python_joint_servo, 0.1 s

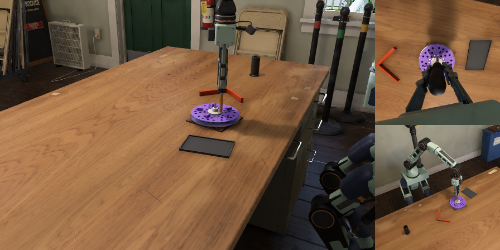R joints -28 38 0 85 0 57 3, 526 264 148, 1 0 -100, -43 90 0, 32. Torso joints 307. Base. Camera 110 1312 509, 42 -81 -42, -89 -46 1
arm.servo_j([-0.494, 0.656, -0.006, 1.481, 0.003, 1.000, 0.044])
arm.gripper.move(0.032)
torso.move(0.307)
base.move(0.000, 0.000, 0.000)

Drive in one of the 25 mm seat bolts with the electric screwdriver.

arm.servo_j([-0.494, 0.661, -0.006, 1.482, 0.007, 0.999, 0.050])
arm.gripper.move(0.000)
